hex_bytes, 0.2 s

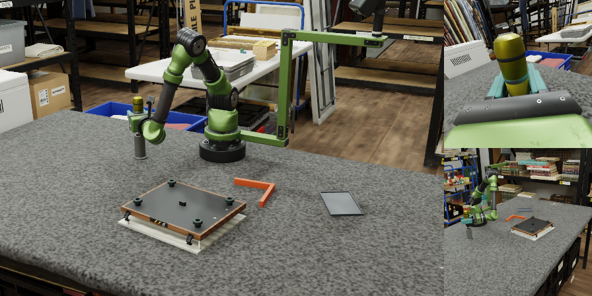R -299 576 1793, -40 0 92, 92 0 40, 41. Camera 731, 0 36 93, 100 -1 0

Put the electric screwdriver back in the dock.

7417F37FA800800800AA1
